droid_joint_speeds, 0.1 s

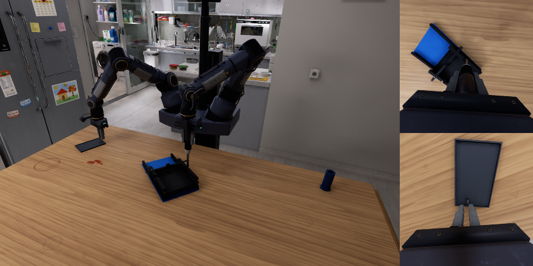R joints 9 55 -56 98 51 38 111, 357 -501 39, 0 0 -100, -25 -97 0, 11. L joints 10 39 34 102 -46 61 48, 457 120 206, 1 0 -100, 1 100 0, 32. Torso joints 553. Base. Camera 1300 501 723, -83 -32 -46, -37 93 3

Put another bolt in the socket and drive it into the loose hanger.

[0.00, 0.00, 0.00, 0.00, 0.00, 0.00, 0.00, 0.90, 0.00, -0.01, 0.00, 0.04, 0.00, -0.02, 0.02, 0.80, 0.000, 0.000, 0.000, 0.00]
